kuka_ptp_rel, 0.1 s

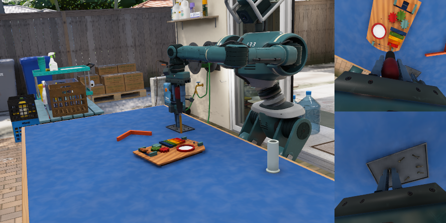R joints 82 63 -114 117 -108 65 -122, 358 -278 15, -1 0 -100, -2 100 0, 10. L joints 95 14 -88 84 -85 93 91, 472 6 223, 0 0 -100, 34 -94 0, 35. Torso joints 370. Base. Camera 1083 1354 520, -37 -90 -23, -92 39 -7

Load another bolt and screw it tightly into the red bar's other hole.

R: PTP_REL {A1 0.01, A2 -0.08, A3 0.04, A4 -0.15, A5 0.14, A6 0.02, A7 -0.11}
R: GRIP(0.0)
L: GRIP(0.3)
